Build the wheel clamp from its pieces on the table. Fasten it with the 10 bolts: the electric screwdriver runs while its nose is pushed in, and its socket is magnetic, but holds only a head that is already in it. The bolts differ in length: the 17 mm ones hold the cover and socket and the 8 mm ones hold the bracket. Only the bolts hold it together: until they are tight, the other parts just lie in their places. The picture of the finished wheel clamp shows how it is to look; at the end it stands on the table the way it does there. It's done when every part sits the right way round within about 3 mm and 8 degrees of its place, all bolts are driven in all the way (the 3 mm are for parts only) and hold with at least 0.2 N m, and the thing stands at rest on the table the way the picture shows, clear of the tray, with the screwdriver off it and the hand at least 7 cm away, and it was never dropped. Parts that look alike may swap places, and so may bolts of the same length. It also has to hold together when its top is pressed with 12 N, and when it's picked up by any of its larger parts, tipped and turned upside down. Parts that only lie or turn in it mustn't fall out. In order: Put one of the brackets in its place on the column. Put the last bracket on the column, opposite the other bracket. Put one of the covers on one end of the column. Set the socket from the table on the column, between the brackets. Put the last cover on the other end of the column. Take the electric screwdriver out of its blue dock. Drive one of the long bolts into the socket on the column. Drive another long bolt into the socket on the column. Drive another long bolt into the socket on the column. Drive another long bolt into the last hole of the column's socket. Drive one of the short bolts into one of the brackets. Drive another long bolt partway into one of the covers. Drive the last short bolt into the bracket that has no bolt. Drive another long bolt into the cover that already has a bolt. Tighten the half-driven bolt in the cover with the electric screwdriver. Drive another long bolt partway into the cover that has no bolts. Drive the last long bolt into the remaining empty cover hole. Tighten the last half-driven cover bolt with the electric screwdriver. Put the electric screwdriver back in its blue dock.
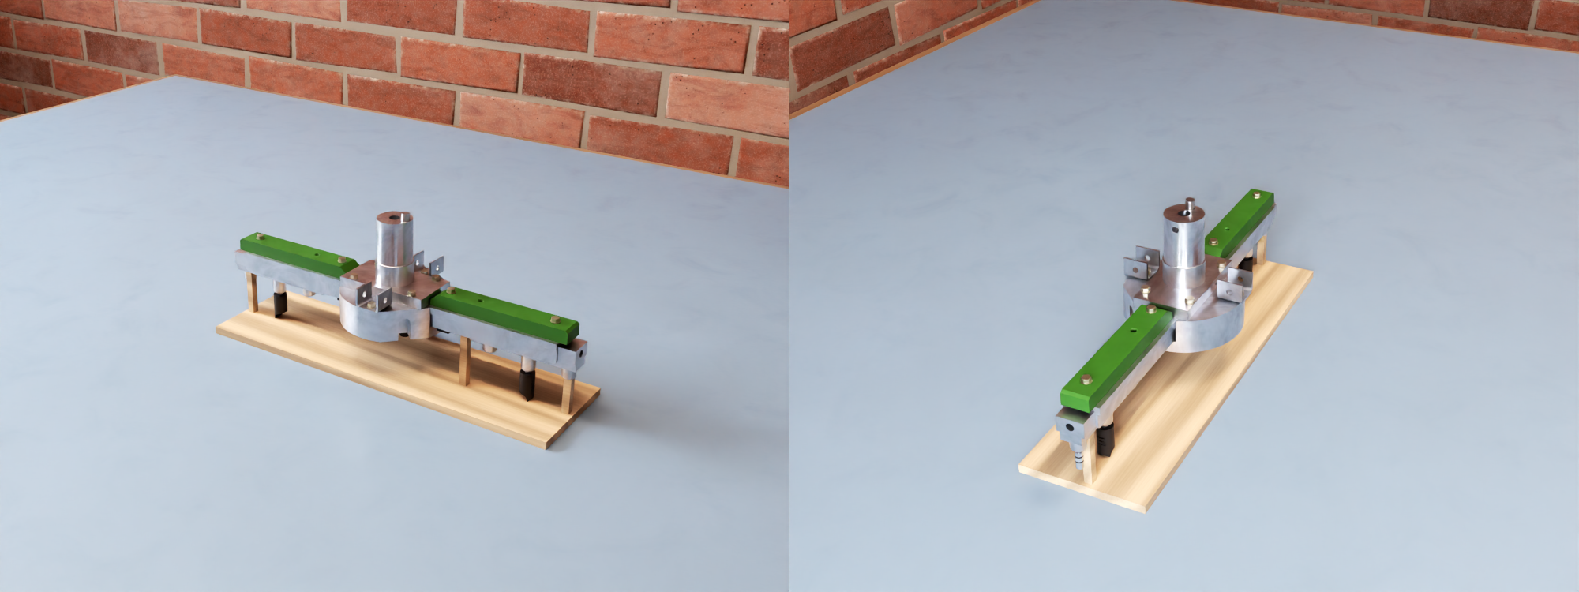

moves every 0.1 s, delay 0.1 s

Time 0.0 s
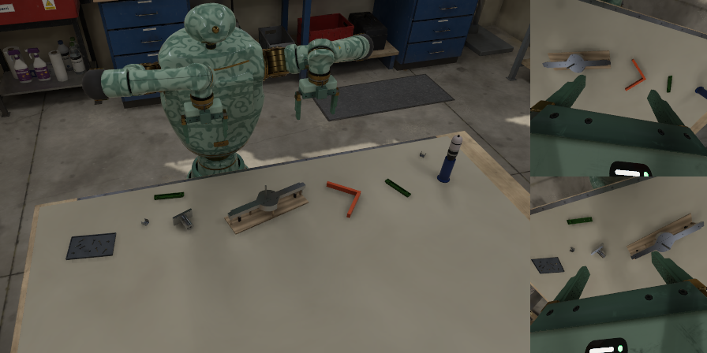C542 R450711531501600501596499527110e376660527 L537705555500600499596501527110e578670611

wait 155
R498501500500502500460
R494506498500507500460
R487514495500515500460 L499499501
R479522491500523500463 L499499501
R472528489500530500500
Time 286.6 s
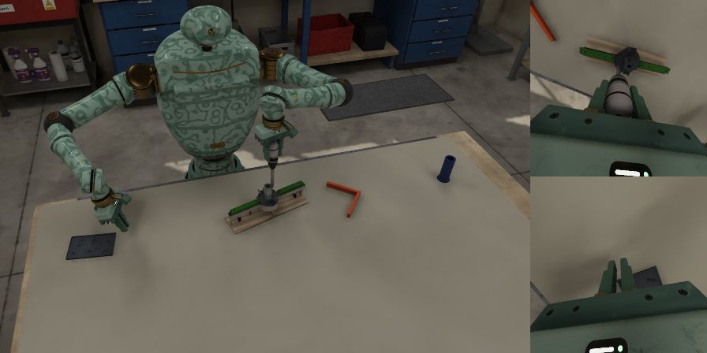C542 R377774489525597499495500400009e323711549 L502731532501600500414501448036e558694574

R447506477500501513500
R450505476499501512500
R459508480500501510500
R473513487500500507500
R486513493499500505500
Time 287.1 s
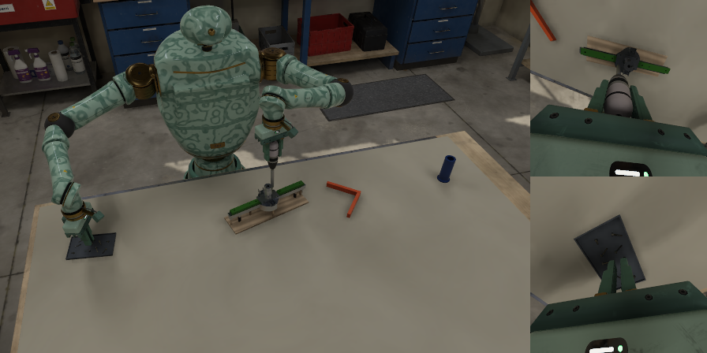C542 R353777478506600499493499400009e326711545 L502731532501600500414501448036e558694574

R495510498
R499506500
hold
hold
hold
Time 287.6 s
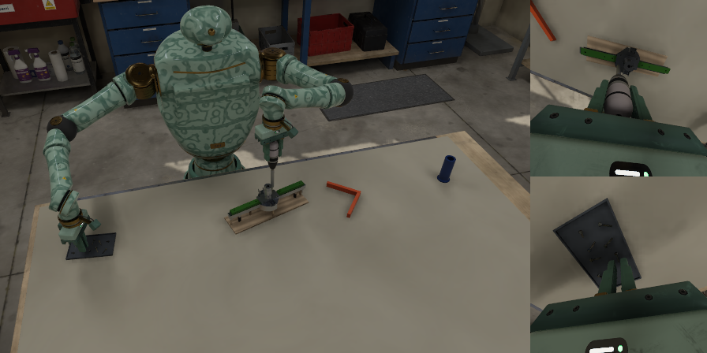C542 R348782475500600498493498400009e327712544 L502731532501600500414501448036e558694574

hold
hold
hold
hold
hold
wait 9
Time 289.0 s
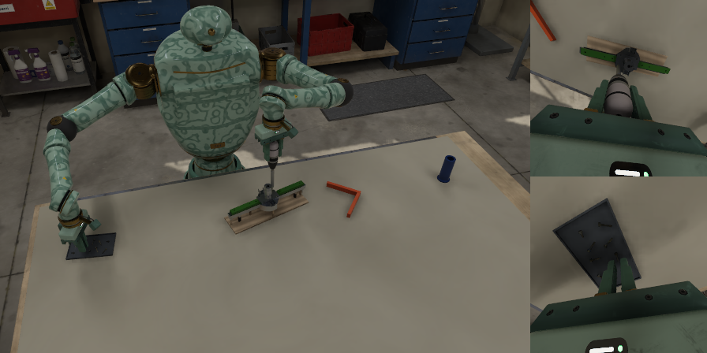C542 R348782475500600498493498400009e327712544 L502731532501600500414501448036e558694574

hold
hold
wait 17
L499499502
hold
L499499502
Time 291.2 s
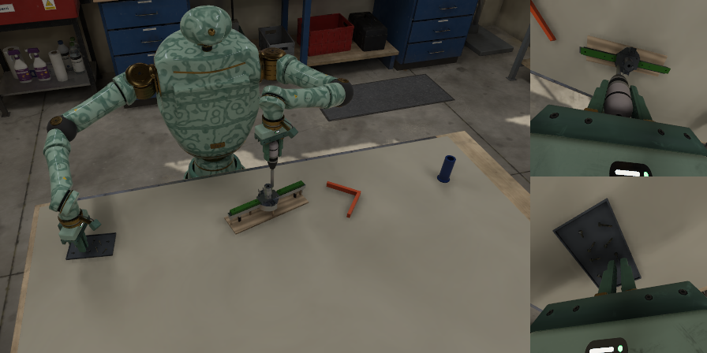C542 R348782475500600498493498400009e327712544 L502731532501600500414501448036e558694574

L499500502
L499501501
L500501501
L500502500
L500502500
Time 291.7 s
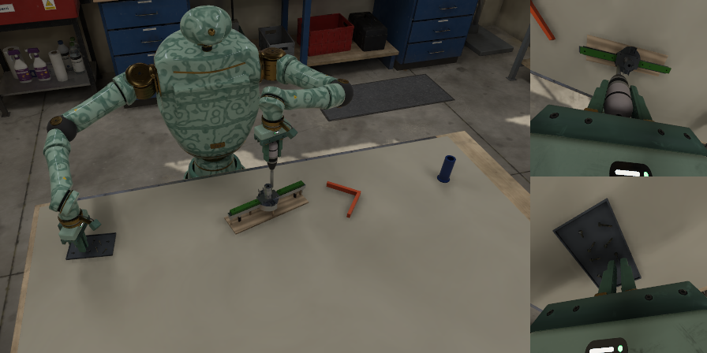C542 R348782475500600498493498400009e327712544 L501732532501600500414501448036e558694574

L500502500
L499502501
L499502501
L499501501
L500501501
